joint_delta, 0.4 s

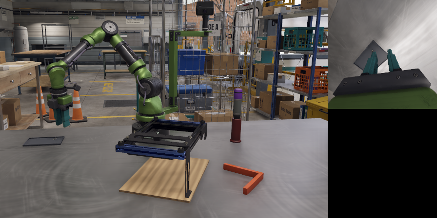R joints -9 -37 -119 112 -66 74 -26, -232 -295 83, -9 12 -99, 99 15 -7, 30. Camera 859 -1052 431, -58 78 -22, 80 60 0

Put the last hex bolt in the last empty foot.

R461415419391491563506500
